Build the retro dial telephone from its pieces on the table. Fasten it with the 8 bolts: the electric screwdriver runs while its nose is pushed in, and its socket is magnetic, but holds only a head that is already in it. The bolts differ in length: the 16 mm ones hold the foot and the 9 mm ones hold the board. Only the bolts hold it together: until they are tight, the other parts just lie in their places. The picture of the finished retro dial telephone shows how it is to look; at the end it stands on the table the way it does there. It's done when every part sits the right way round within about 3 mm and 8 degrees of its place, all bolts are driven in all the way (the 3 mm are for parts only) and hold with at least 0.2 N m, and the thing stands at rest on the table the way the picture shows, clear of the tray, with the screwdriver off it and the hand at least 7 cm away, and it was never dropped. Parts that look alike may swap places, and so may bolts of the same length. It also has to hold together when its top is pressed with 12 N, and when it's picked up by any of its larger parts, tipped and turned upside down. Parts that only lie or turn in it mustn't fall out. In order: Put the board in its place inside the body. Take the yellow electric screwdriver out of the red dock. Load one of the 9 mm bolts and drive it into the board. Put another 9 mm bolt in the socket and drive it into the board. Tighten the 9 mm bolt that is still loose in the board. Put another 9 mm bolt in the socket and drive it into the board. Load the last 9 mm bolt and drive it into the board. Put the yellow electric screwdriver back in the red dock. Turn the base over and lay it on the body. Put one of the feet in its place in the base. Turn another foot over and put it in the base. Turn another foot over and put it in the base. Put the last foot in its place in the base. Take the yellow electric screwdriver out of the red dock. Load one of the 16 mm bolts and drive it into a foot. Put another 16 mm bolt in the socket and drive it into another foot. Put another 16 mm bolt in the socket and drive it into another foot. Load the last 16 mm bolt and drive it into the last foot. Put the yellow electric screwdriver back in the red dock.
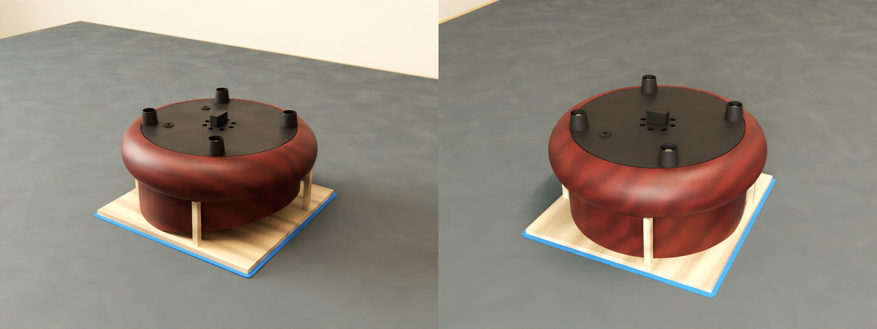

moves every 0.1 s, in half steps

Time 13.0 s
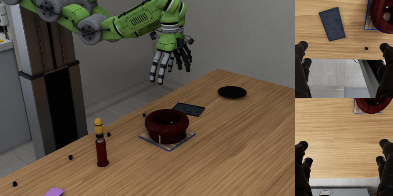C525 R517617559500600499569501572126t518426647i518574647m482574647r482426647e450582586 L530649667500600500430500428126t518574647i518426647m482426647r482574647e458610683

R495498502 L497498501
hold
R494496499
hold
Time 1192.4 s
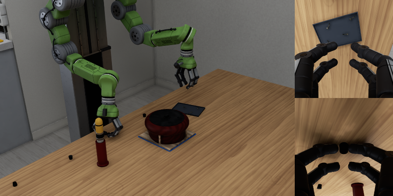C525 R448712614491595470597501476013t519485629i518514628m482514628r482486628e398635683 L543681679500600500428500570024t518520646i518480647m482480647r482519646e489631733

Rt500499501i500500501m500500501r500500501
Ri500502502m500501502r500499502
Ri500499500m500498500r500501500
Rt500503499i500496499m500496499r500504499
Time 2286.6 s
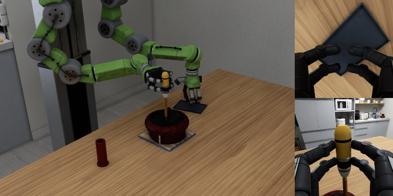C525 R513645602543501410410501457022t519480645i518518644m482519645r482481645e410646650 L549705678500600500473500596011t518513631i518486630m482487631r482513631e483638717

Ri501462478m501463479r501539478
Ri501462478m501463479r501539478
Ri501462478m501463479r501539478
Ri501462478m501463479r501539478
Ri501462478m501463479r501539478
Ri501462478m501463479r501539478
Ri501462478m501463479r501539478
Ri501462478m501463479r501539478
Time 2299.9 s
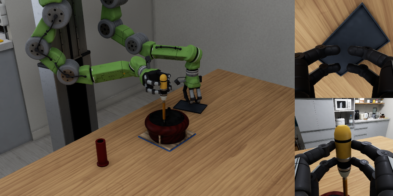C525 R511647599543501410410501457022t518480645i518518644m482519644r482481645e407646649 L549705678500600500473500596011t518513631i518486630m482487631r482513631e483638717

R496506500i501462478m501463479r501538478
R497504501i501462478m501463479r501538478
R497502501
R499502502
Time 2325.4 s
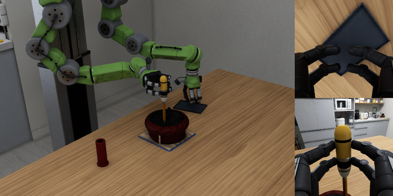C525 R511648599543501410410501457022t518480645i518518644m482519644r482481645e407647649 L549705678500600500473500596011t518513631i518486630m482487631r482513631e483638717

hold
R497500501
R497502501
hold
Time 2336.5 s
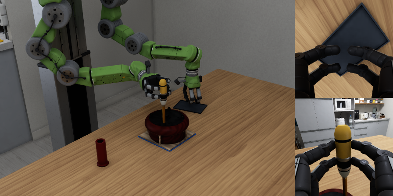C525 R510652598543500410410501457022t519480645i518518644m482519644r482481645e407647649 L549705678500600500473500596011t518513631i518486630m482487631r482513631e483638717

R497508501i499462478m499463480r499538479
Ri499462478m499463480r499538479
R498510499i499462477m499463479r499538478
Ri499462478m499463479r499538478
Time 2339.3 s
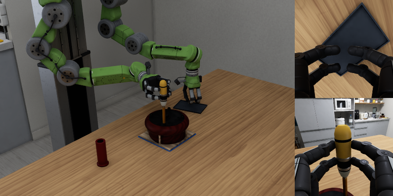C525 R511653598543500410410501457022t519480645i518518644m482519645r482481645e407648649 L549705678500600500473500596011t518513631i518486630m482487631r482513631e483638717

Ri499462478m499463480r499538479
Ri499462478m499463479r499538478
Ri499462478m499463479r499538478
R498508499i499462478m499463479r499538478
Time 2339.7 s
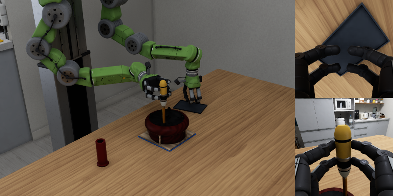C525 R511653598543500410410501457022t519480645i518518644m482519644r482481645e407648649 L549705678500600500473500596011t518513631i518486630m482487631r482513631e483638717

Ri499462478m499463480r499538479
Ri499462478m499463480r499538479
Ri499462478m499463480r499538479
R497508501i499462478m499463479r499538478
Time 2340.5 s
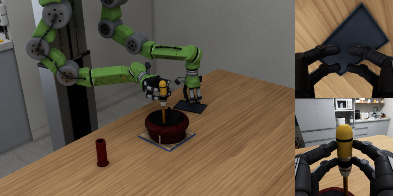C525 R511653599544500410410501456022t519482643i518520646m482521646r482482644e407648649 L549705678500600500473500596011t518513631i518486630m482487631r482513631e483638717

R496508498t500523489i499457472m499458474r499534482
Ri499459474m499460476r499536481
Rt500526487i499461476m499462478r499538479
R498510499t500527486i499463478m499463479r499539478
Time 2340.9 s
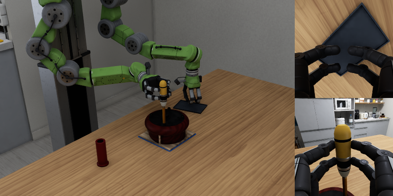C525 R510653598543500410410501457022t519480645i518518644m482519644r482480645e407648649 L549705678500600500473500596011t518513631i518486630m482487631r482513631e483638717

Ri499463478m499463479r499539478
Ri499463478m499463479r499538478
Ri499463478m499463479r499538478
Ri499463478m499463479r499538478
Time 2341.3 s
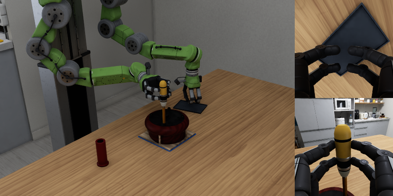C525 R510653598543500410410501457022t519480645i518518644m482519644r482480645e407648649 L549705678500600500473500596011t518513631i518486630m482487631r482513631e483638717

Ri499463478m499463479r499538478
Ri499463478m499463479r499538478
Ri499463478m499463479r499538478
Ri499463478m499463479r499538478
Ri499463478m499463479r499538478
Ri499463478m499463479r499538478
Ri499463478m499463479
Ri499463478m499463479
Rm499463479
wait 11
Rr500539478
hold
hold
hold
hold
L498500499
hold
hold
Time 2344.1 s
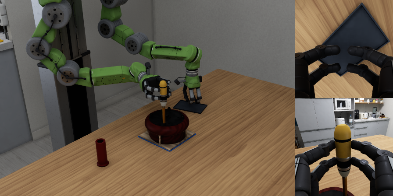C525 R510653598543500410410501457022t519480645i518518644m482519644r482480645e407648649 L549705678500600500473500596011t518513631i518486630m482487631r482513631e483638717

hold
hold
hold
hold
hold
Ri500463479
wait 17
R498508499
R498504499r500539477
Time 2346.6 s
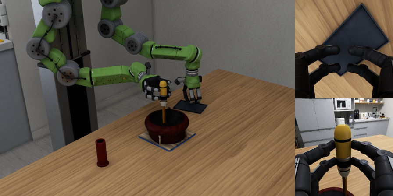C525 R510653598543500410410501457022t519480645i518518644m482519644r482480645e407648649 L549705678500600500473500596011t518513631i518486630m482487631r482513631e483638717

R498500499
R498498499
R500496500
hold
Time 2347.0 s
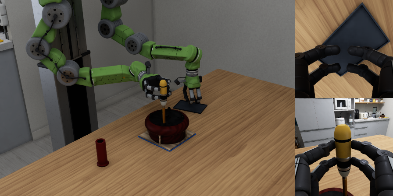C525 R511652598543501410410501457022t519480645i518518644m482519644r482480645e407648649 L549705678500600500473500596011t518513631i518486630m482487631r482513631e483638717

hold
R497504501
R497508501
R498512499
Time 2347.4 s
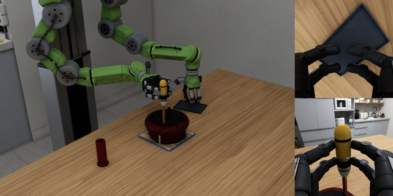C525 R511653598543501410410501457022t519480645i518518644m482519644r482480645e407648649 L549705678500600500473500596011t518513631i518486630m482487631r482513631e483638717

R498512499
R498512499r500538478
Rt499522490i500458473m500458474r500534482
Ri500456471m500456472r500532484
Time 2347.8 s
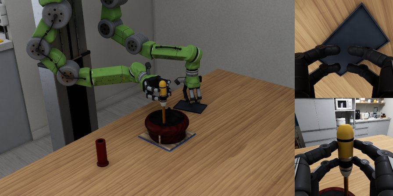C525 R511653599544500410410501456021t519485641i518523647m482523647r482485641e407648649 L549705678500600500473500596011t518513631i518486630m482487631r482513631e483638717

Rt499519493i500455470m500455471r500531486
Rt500521491i500456471m500457472r500532484
Rt500525488i500461476m500461476r500537480
Rt500528487i500464479m500463479r500539478
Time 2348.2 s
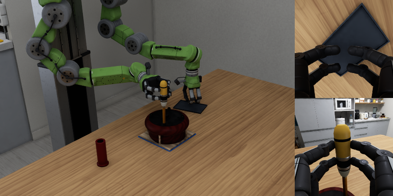C525 R511653598543500410410501457022t518479645i518517644m482518644r482480645e407648649 L549705678500600500473500596011t518513631i518486630m482487631r482513631e483638717

Rt500528486
R498506499
R496502498
R496498498
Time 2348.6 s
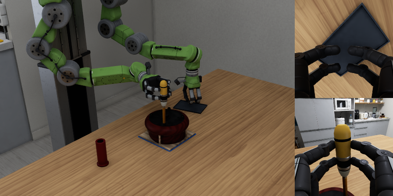C525 R511653598543500410410501457022t519480645i518518644m482518645r482480645e407648649 L549705678500600500473500596011t518513631i518486630m482487631r482513631e483638717

R496494498
R498490499i500463478
R498486499
R497480501
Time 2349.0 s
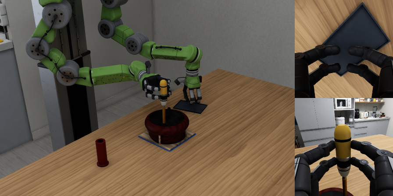C525 R511652598543501410410501457022t518480645i518518644m482518645r482480645e407647649 L549705678500600500473500596011t518513631i518486630m482487631r482513631e483638717

R497478501
R497486501
R497488501
hold
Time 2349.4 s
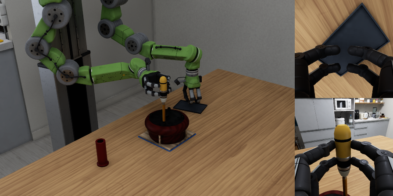C525 R510648598543501410410501457022t518480645i518518644m482518645r482480645e407647649 L549705678500600500473500596011t518513631i518486630m482487631r482513631e482638717

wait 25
Rr500539477
hold
hold
hold
hold
hold
hold
hold
hold
hold
hold
Ri500463479
hold
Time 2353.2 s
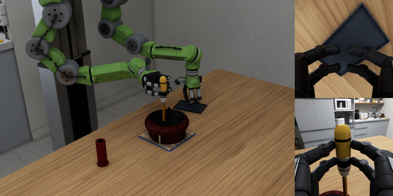C525 R510648598543501410410501457022t518480645i518518644m482519645r482480645e407647649 L549705678500600500473500596011t518513631i518486630m482487631r482513631e483638717

hold
hold
hold
Ri500463478
hold
hold
hold
hold
hold
hold
hold
hold
hold
hold
hold
hold
Rm500463478
hold
hold
hold
hold
hold
hold
hold
hold
hold
hold
hold
hold
hold
hold
hold
hold
hold
hold
hold
hold
hold
hold
hold
hold
hold
hold
hold
hold
hold
hold
hold
hold
hold
hold
hold
hold
hold
hold
hold
hold
hold
Rt500527487
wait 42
R497496501
R496490500
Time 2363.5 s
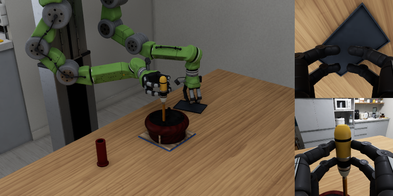C525 R510648598543501410410501457022t518480645i518518644m482519645r482481645e407647649 L549705678500600500473500596011t518513631i518486630m482487631r482513631e483638717

R490480498500504500500
R478472495500510500500
R465466491500514500500
R448462483498522499500
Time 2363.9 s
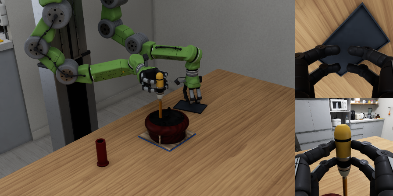C525 R506643597537501407407501463022t518480645i518518644m482519645r482481645e406646649 L549705678500600500473500596011t518513631i518486630m482487631r482513631e483638717

R432466476500528500500
R423474472500530500500
R418486468499532502500
R414494466500534500500
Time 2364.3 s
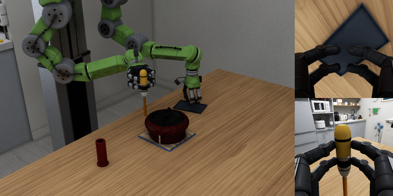C525 R492638592520501402402501480022t518480645i518518644m482519645r482481645e402645649 L549705678500600500473500596011t518513631i518486630m482487631r482513631e483638717

R414498466498534499500
R415502469500534500500
R415504471500534500500
R416510471499532502500
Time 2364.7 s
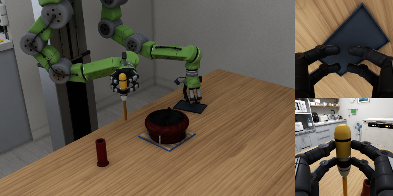C525 R473638584496502400400501504022t518480645i518518644m482519645r482481645e399645649 L549705678500600500473500596011t518513631i518486630m482487631r482513631e483638717

R418518472499532502500
R429522477500530500500
R442524483500526500500
R461522489500518500500
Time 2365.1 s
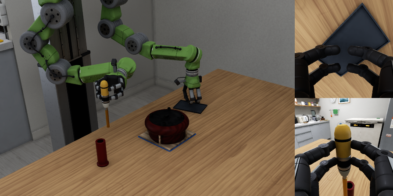C525 R456642579474501404403500526022t518480645i518518644m482519645r482481645e396646650 L549705678500600500473500596011t518513631i518486630m482487631r482513631e483638717

R478516495498512499500
R490508498
R496500500500502500500
hold
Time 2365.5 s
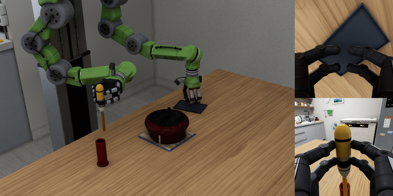C525 R452645577467501406406500533022t518480645i518518644m482519645r482481645e397646650 L549705678500600500473500596011t518513631i518486630m482487631r482513631e483638717

hold
hold
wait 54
R496498498
R496498489
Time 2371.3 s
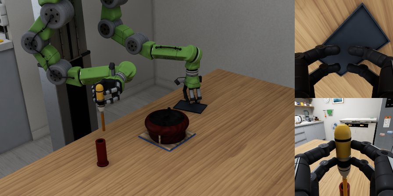C525 R451645577467501406406500533022t518480645i518518644m482519645r482481645e397646650 L549705678500600500473500596011t518513631i518486630m482487631r482513631e483638717

R493500477
R487500466
R485504460
R487512466r500538478
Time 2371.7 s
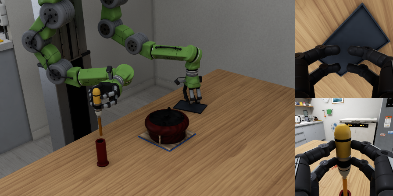C525 R449646569466501406406500534022t518480645i518518644m482519645r482481645e397646651 L549705678500600500473500596011t518513631i518486630m482487631r482513631e483638717

R491518476
R495524491
R498532499498500499500
R499538502
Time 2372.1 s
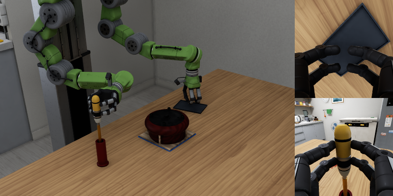C525 R449653567466500406406501534022t518480645i518518644m482519645r482481645e397647651 L549705678500600500473500596011t518513631i518486630m482487631r482513631e483638717

R498548504500500500500
R498560505
R497562503
R497560501
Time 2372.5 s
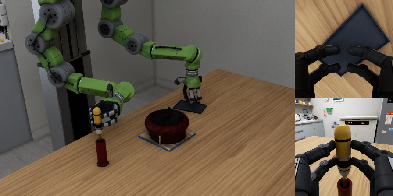C525 R448666567467500406406501533022t518480645i518518644m482519645r482481645e398650651 L549705678500600500473500596011t518513631i518486630m482487631r482513631e483638717

R497550501
R499538502
R499526502
R499516502
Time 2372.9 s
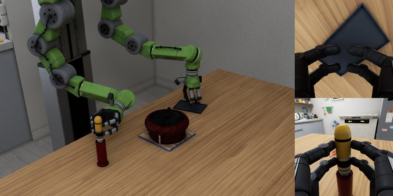C525 R449674567467500406406501533022t518480645i518518644m482519645r482481645e400652650 L549705678500600500473500596011t518513631i518486630m482487631r482513631e483638717

R499510502
R497506501
R497502501
hold
R499498502
hold
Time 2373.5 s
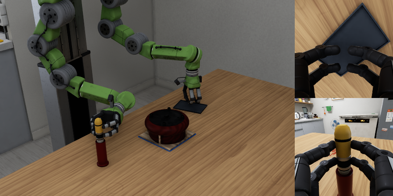C525 R449675567467500406406500533022t518480645i518518644m482519645r482481645e400652650 L549705678500600500473500596011t518513631i518486630m482487631r482513631e483638717

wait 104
Rm500462478
hold
hold
hold
hold
hold
hold
hold
hold
hold
hold
hold
hold
hold
hold
hold
hold
hold
hold
hold
hold
hold
hold
hold
Rt500524489i500466481m500465481r500535481
Rt500511496i500483494m500483494r500517494 L501492507
Rt500499500i500500501m500500501r500500501 L507482514
Ri500501500m500501500r500499500 L515468526
Rt500499500i500501500m500501500r500499500 L520456538
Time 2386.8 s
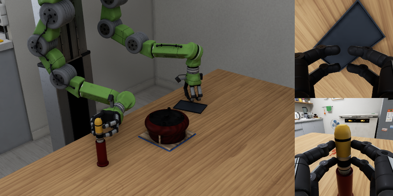C525 R449675567467500406406500533026t518478645i518520646m482521646r482479646e400652650 L551701681500600500473500596011t518513631i518486630m482487631r482513631e483637718

Rt500499499i500501499m500501499r500499499 L523450541
Rt500500499i500499499m500499499r500500499 L525446542
Rt500493500i500507500m500507500r500493500 L520456533
R499500502t500497502i500504501m500504501r500495501 L514470524
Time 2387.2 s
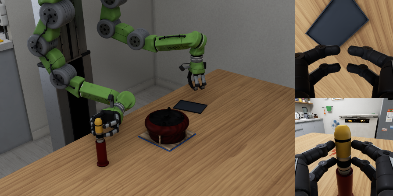C525 R449675567467500406406501533029t518476645i518521645m482522645r482477645e400652650 L556691689500600500473500596011t518513631i518486630m482487631r482513631e485633720

R502500510t500492501i500509501m500509501r500490501 L507484514
R504500520t500497501i500504501m500504501r500497501 L502492505
R508498532t500492500i500509500m500508500r500493500 L499498502
R511494544t500492500i500510500m500509500r500492500
